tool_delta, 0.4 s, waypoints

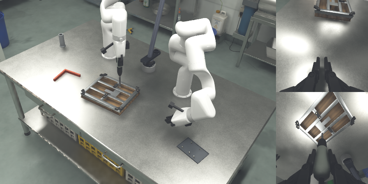R -75 956 1371, 0 100 -1, -29 1 96, 31. L 218 1144 1082, -62 67 40, 46 -10 88, 11. Camera 1989, 2 66 75, 100 -3 0

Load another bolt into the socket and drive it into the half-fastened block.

R513542508500500516469 L443488436514483485500
